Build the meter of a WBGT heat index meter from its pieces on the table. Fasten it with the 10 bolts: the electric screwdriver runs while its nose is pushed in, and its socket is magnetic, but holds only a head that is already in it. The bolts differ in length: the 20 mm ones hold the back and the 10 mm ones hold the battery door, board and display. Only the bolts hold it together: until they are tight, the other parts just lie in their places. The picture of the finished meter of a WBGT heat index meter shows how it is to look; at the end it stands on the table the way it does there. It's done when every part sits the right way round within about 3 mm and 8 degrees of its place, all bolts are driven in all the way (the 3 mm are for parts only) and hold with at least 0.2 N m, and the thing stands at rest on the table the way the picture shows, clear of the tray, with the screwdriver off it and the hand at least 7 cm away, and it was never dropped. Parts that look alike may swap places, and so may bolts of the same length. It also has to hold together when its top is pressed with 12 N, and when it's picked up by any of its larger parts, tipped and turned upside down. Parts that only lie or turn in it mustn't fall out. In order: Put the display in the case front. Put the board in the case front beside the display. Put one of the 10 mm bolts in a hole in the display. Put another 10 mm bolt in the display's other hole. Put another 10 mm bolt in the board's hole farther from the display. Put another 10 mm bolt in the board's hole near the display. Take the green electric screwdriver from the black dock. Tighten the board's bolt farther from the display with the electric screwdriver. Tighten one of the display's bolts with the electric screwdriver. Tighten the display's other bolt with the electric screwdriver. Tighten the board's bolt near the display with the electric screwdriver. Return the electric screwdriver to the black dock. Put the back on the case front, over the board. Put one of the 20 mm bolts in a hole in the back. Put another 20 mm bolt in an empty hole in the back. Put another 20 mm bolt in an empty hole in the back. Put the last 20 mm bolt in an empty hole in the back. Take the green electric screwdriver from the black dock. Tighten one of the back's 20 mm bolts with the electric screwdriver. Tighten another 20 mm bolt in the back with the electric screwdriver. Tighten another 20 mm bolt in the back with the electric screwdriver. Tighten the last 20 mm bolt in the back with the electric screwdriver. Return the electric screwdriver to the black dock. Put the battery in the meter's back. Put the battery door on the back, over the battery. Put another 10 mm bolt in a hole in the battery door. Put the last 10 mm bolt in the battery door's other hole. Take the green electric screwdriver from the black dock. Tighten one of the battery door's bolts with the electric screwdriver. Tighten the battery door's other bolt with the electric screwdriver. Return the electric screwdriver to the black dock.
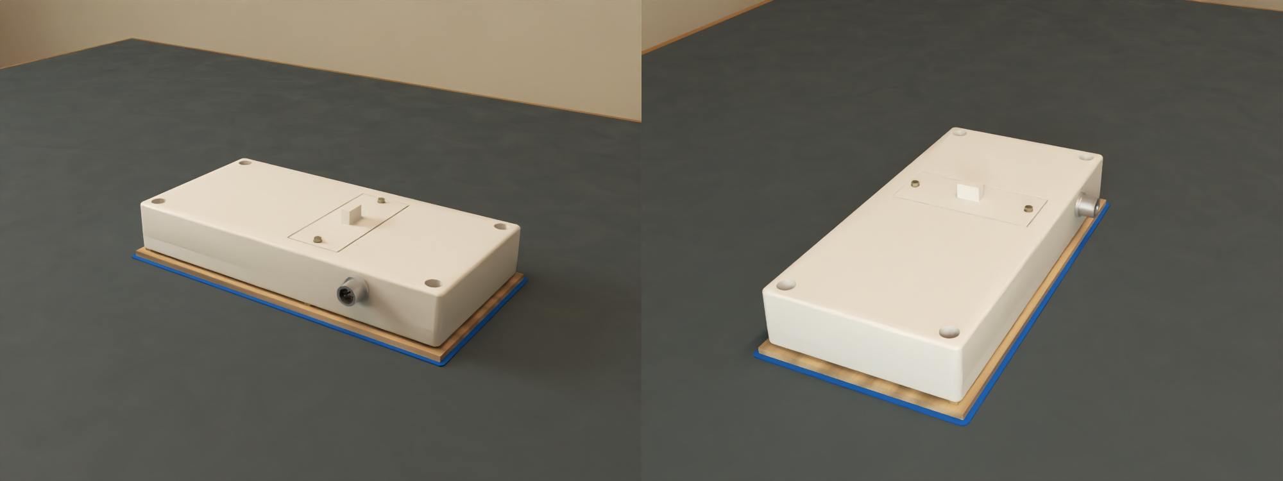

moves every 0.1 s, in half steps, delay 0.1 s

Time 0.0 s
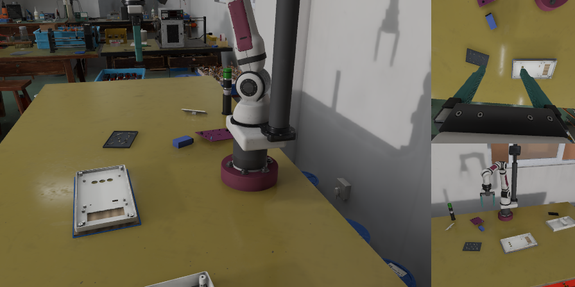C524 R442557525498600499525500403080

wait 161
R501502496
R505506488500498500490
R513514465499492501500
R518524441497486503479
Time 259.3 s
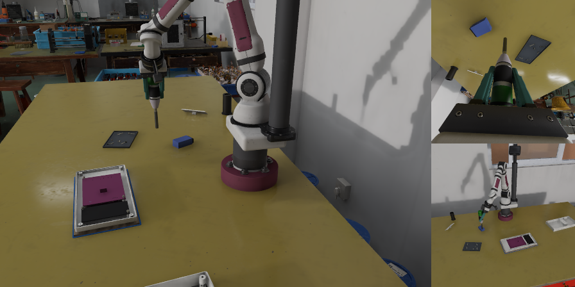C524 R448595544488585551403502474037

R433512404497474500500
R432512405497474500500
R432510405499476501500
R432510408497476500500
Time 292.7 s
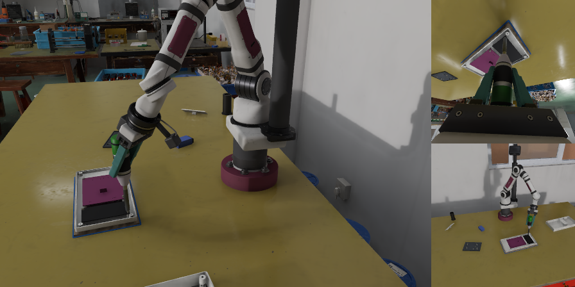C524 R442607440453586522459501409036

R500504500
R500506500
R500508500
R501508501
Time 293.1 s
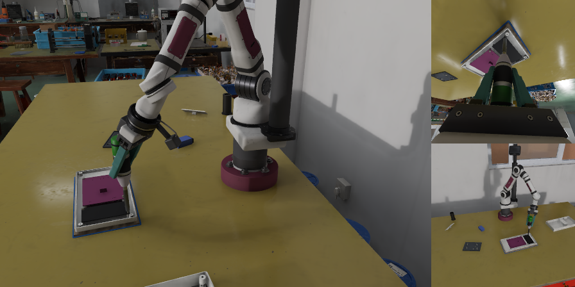C524 R442607440453586522459501409036

R501508501
R501508501
hold
R501506501
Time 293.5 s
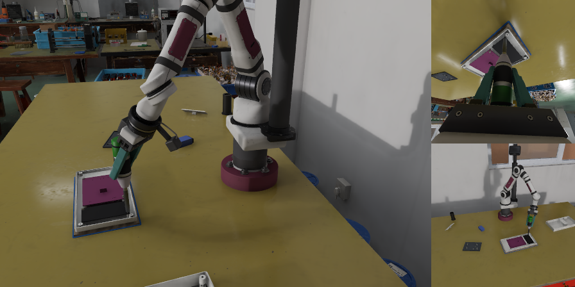C524 R442608440453585522459501409036

hold
hold
hold
hold
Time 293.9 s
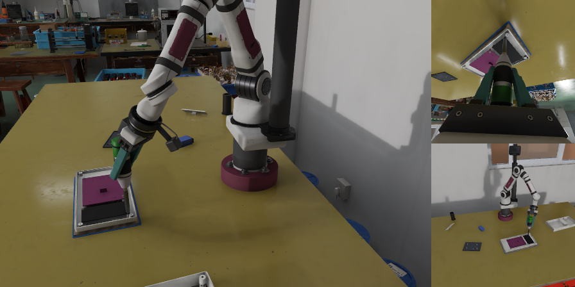C524 R442608440453585522459501409036

hold
hold
R499506501
hold
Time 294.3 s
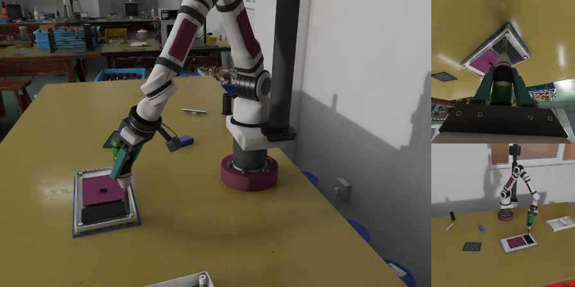C524 R442608440453585522459501409036

hold
R500504500
hold
hold
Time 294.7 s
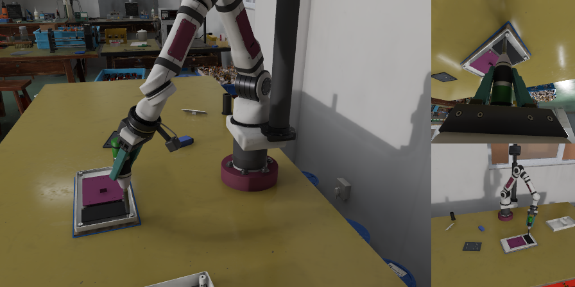C524 R442608440453586522459501409036

R501506501
hold
hold
hold
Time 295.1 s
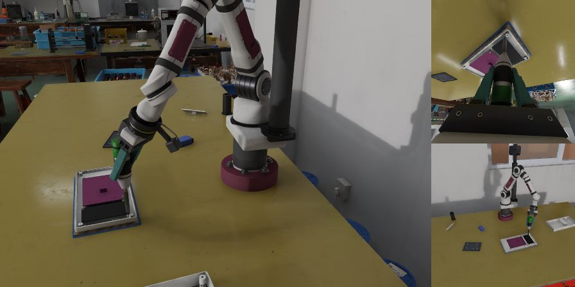C524 R442609440453585522459501409036

R500504500
hold
hold
hold
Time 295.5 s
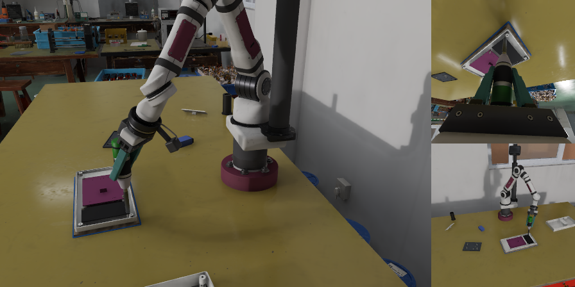C524 R442609440453585522459501409036

R500506500
hold
hold
hold
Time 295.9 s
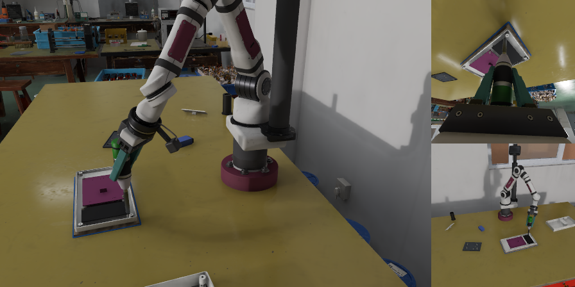C524 R442609440453585522459501409036

hold
R500506500
hold
hold
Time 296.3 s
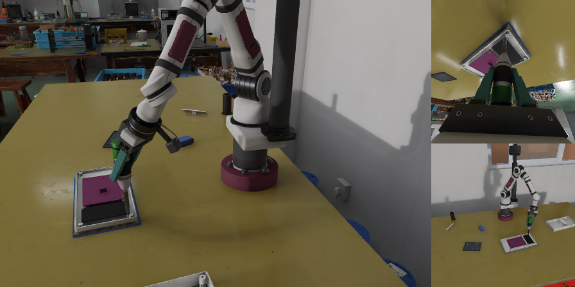C524 R442609440453585522459501409036

hold
R500506500
hold
R501506501
hold
R499506501
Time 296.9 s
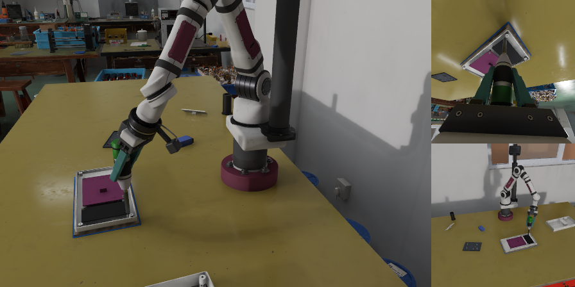C524 R442609440453585522459501409036

hold
hold
hold
hold
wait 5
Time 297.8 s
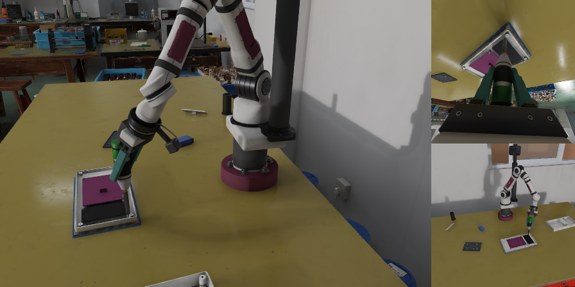C524 R442609440453586522459501409036

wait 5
R500504500
R500502500
R500496500
R501490501
R501484501
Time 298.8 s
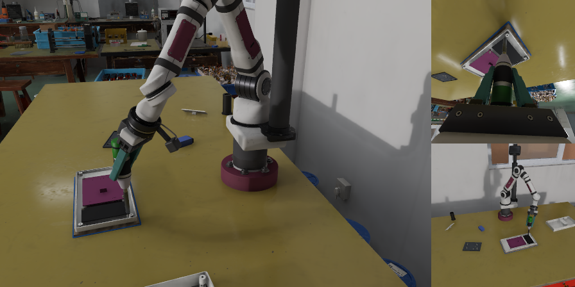C524 R442608440453586522459501409036

R500474500
R497470503500502500500
R494478516500506500500
R488484537500512500500
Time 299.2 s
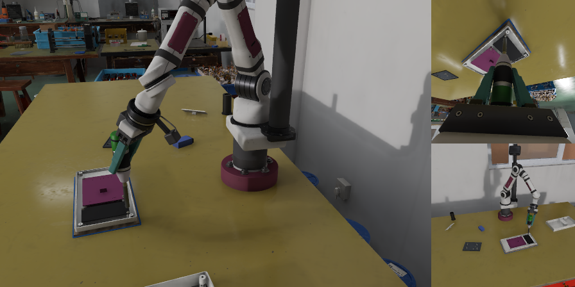C524 R442604440454586522458501409036

R478486569500522500500
R473488581500526500500
R479490565501520501500
R488494537503512500500
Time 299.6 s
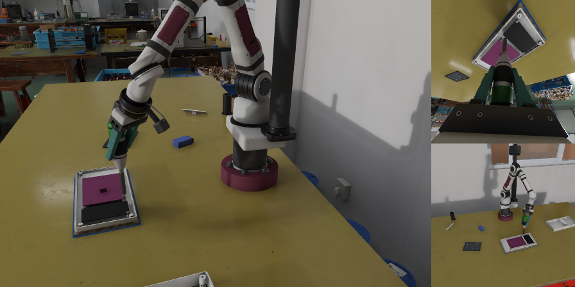C524 R438602454458586528445500416036

R494496516503506500500
hold
hold
hold
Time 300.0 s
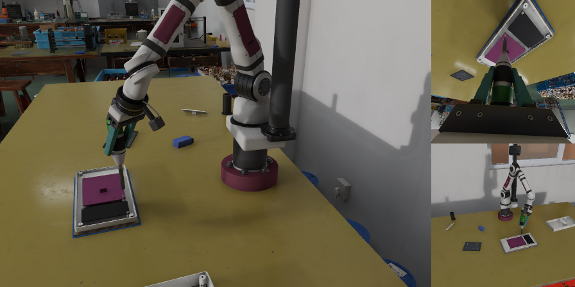C524 R437601457459586530442501418036

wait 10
R503500500
R503504500
R500508500
R499510501
R500510500
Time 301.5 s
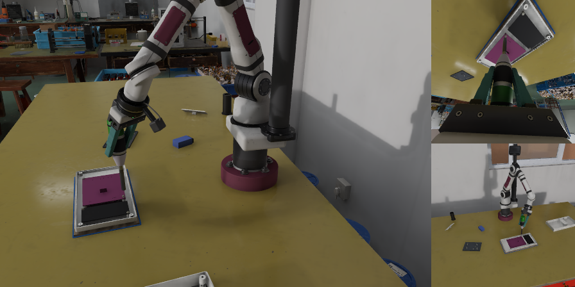C524 R437603457459586531442501418036

R500510500
R500510500
R499510501499500501500
R500508500
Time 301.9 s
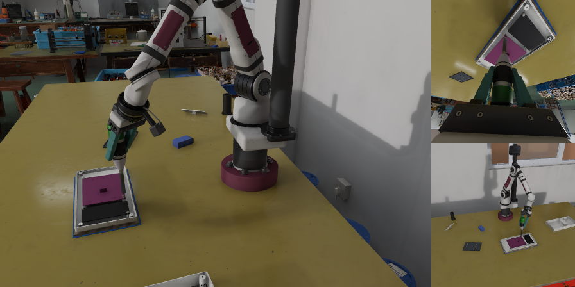C524 R437605457459586531442501418036

R500504500
R500502500
R500502500
R500504500
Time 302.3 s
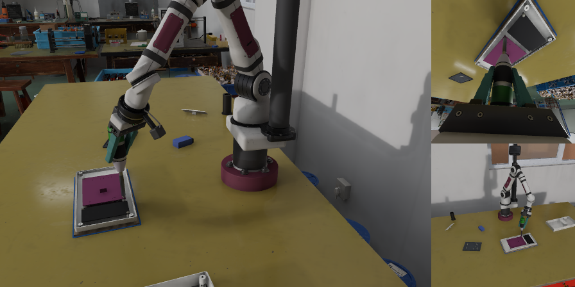C524 R436607457458586530442501418036

R500504500
R500508500
R500508500
R500508500
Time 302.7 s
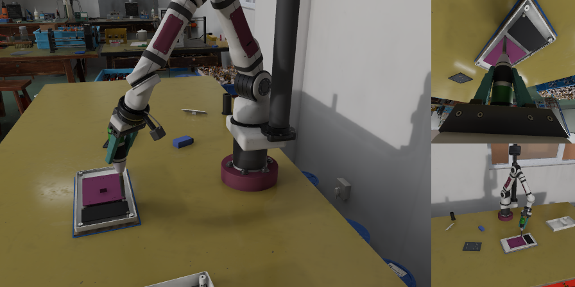C524 R436607457458586530442501418036

R501508499
hold
R500506500500500500500
hold
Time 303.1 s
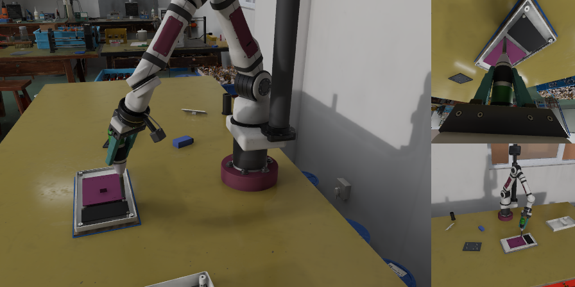C524 R436608457458586530442501418036

hold
hold
hold
hold
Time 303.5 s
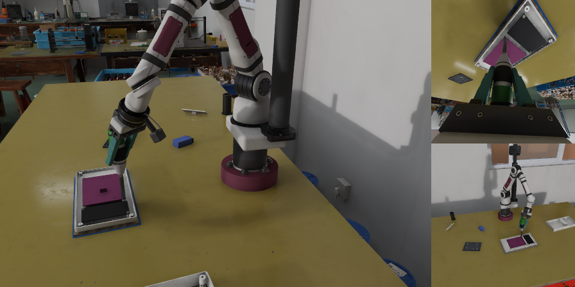C524 R436608457458586530442501418036

hold
hold
hold
R500506500
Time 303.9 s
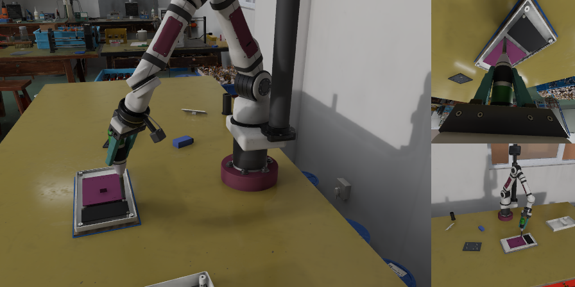C524 R436608457458586530442501418036

hold
hold
hold
R500506500
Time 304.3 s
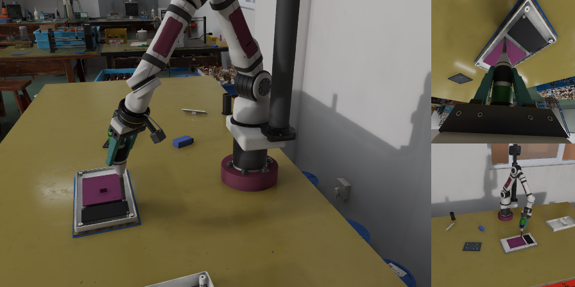C524 R436609457458586530442501418036

hold
hold
hold
hold
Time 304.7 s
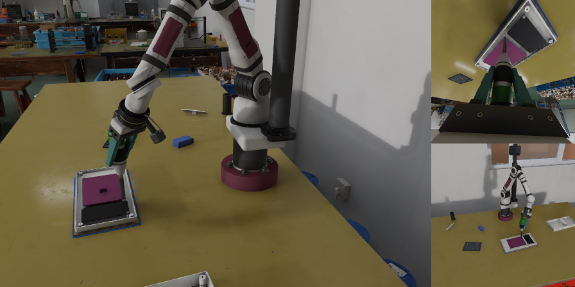C524 R436609457458586531442501418036

hold
hold
hold
hold
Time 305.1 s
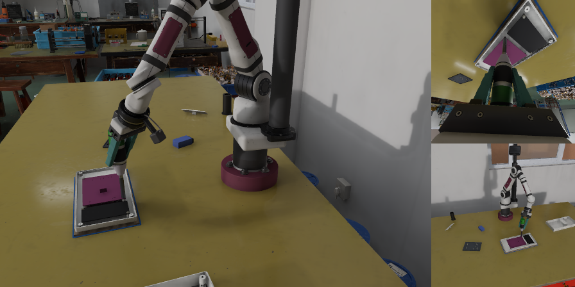C524 R436609457458586531442501418036

R500506500
hold
hold
hold
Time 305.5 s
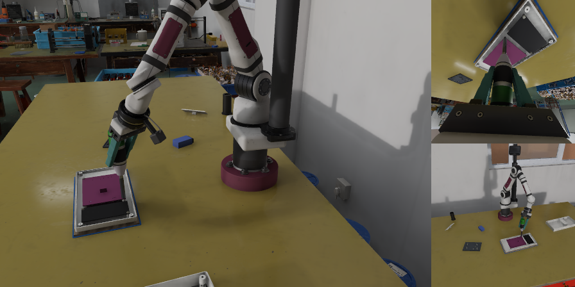C524 R436609457458586531442501418036

R501504501
hold
hold
hold
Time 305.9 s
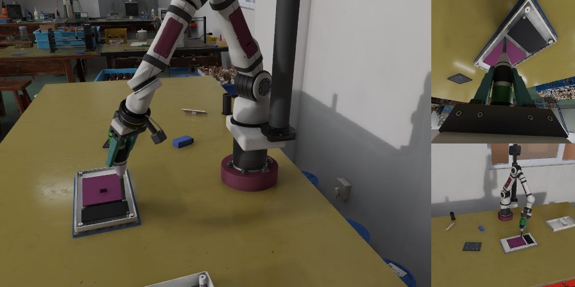C524 R436609457458585530443500418036

R500506500
hold
hold
hold
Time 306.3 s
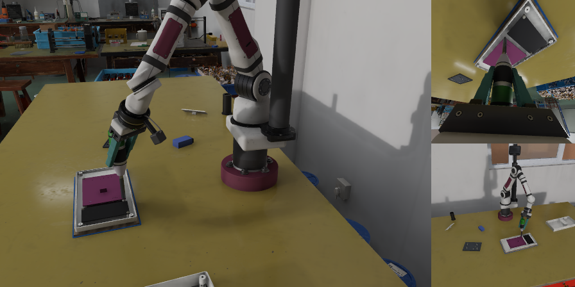C524 R436609457458585530442501418036

R500506500
hold
hold
hold
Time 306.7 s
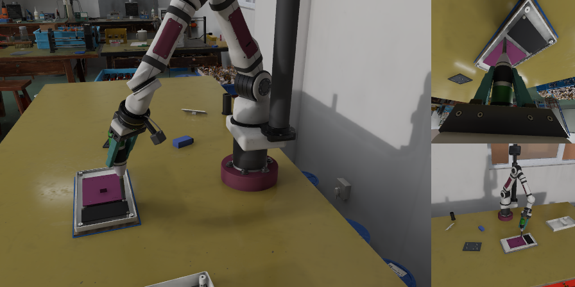C524 R436609457458585531442501418036

hold
hold
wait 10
R501504501
R501502501
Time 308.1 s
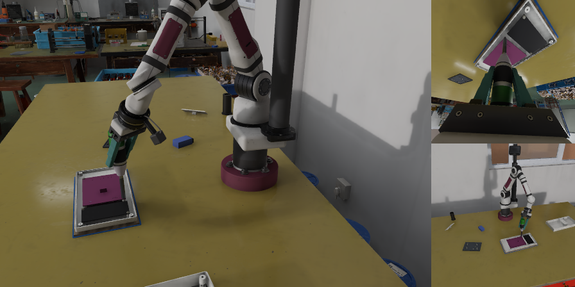C524 R436609457458585531442501418036

R501498501
R500492500
R500484500
R500476500
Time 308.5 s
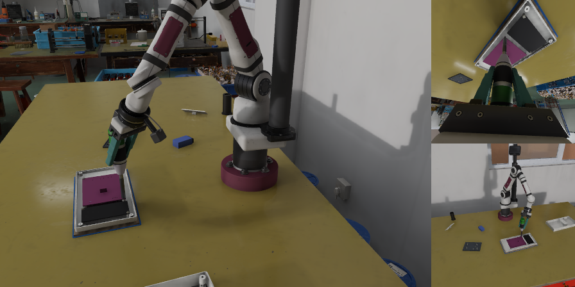C524 R436608457458586530442501418036

R500472503
R500478508500502500500
R502480521500506500500
R511480550501512501500
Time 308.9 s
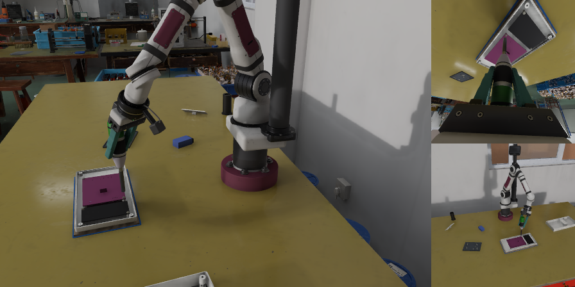C524 R436604458459586530442500419036

R516478580501520501500
R519476598501524499500
R522474607501528499500
R526474611503528500500
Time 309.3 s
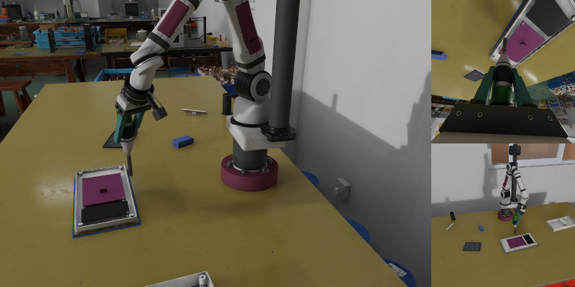C524 R440599475463586535431500428036

R528474609503528500500
R531476609503530500500
R533476609503530500500
R535476610503530500500
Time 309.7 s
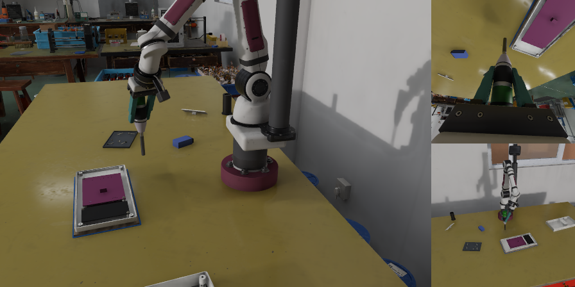C524 R445595495470586541419500441036

R535478610503530500500
R535478610504528501500
R536478609504528501500
R539480609504530498500
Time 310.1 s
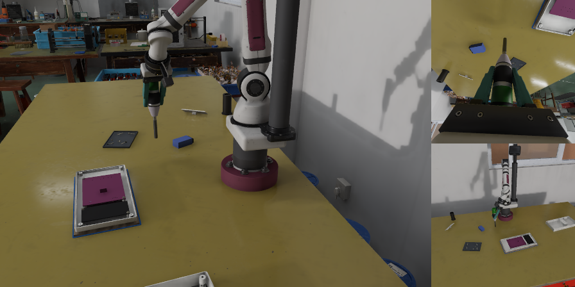C524 R454591520479586546408500460036

R542482608504530498500
R541482610503528500500
R538484610503528500500
R539486609504528498500
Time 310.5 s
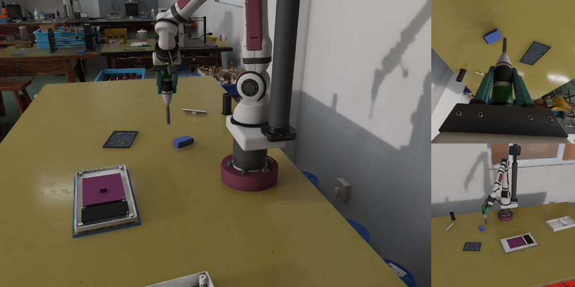C524 R462587542489586549402500479036

R540486607504528498500
R542486611503526500500
R542488611503526500500
R545492608504526498500
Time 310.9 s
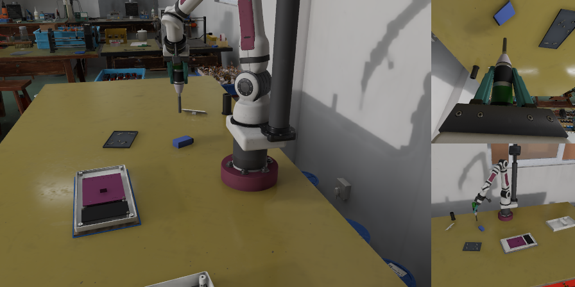C524 R471586564499587550400500498036

R545492606504526498500
R546492604504524498500
R549490604503524500500
R550492602503524500500
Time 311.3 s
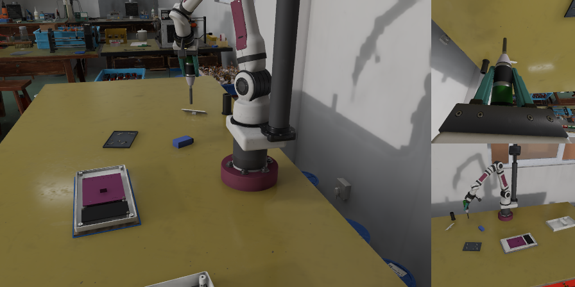C524 R480584586509586550401501516036

R553494602503522500500
R556494602504522498500
R561494602504522498500
R567496599503522500500
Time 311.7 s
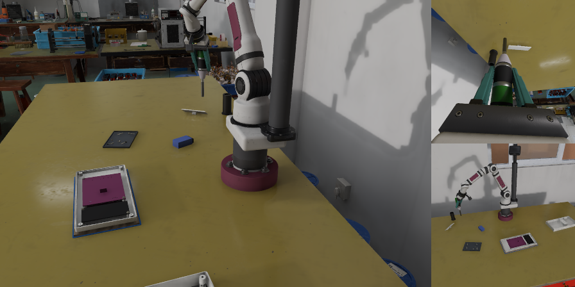C524 R491584606517586548405501532036

R570498596503522500500
R569496593504522498500
R569496587503520497500
R566500579501518499500
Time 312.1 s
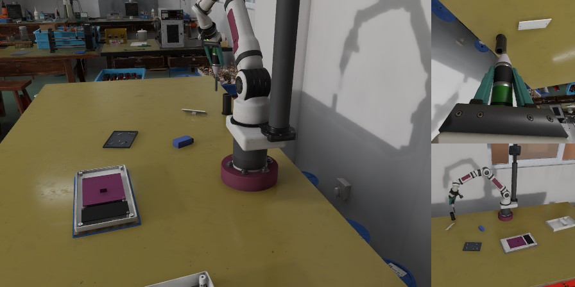C524 R506583625524586545411501547036

R557512565503516500500
R537534542504510498500
R518556522504504498500
R508574510
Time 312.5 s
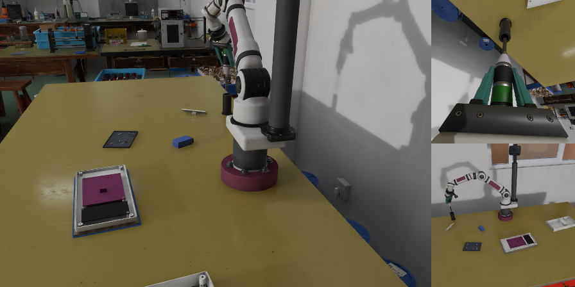C524 R516588636529586543416501555036

R503582503500502500500
R500582500
R499572499
R499552499
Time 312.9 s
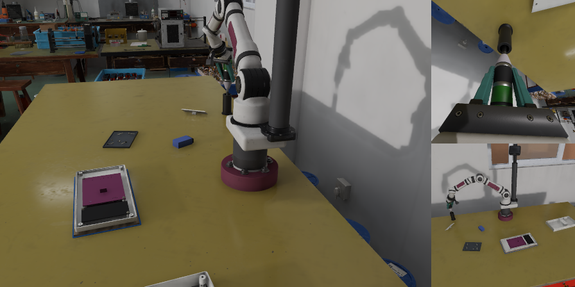C524 R516605637530586542417501556036

R499534499
R500520500
R500512500
hold
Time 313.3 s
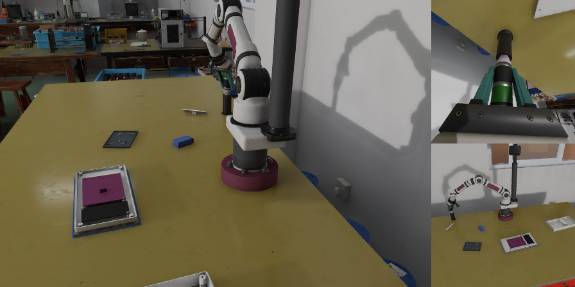C524 R516612636529586542417501555036

hold
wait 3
R500504503501500501530
hold
hold
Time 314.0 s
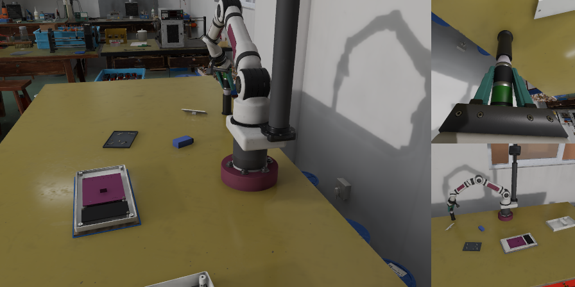C524 R516612636529586542417501555037

R500500500
hold
hold
R499498499
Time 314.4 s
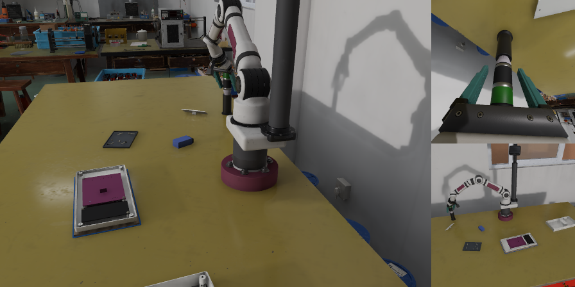C524 R516613637529586543417500556066

R498494496
R494484492
R488466484
R483450477
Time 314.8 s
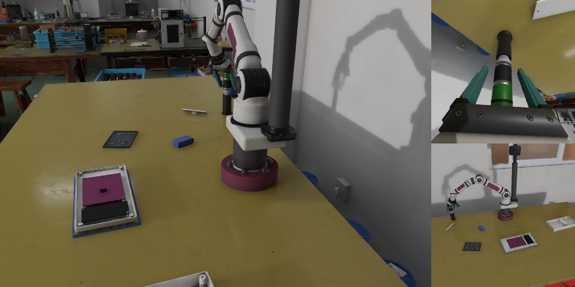C524 R515610635529586543417500555066

R482442473
R482448475
R488464484499500499500
R494482492
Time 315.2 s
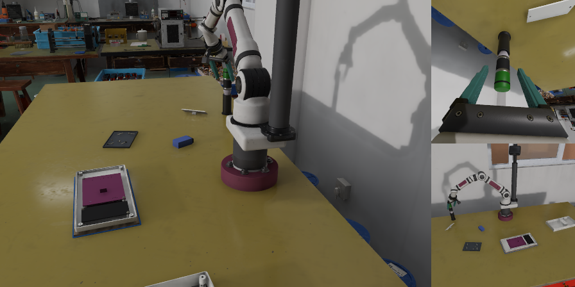C524 R512599630529586543417500555066

hold
R499498499
hold
hold
hold
